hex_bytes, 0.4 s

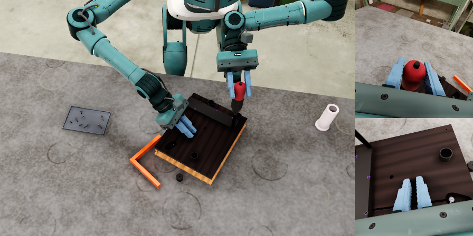R 47 1004 591, 62 70 -35, -48 -1 -88, 11. L 181 814 605, 8 40 -91, -100 5 -6, 34. Base. Camera 1830, 0 84 54, 100 0 0

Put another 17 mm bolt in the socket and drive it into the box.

800800800800800800E57800800800800800800E92800800800
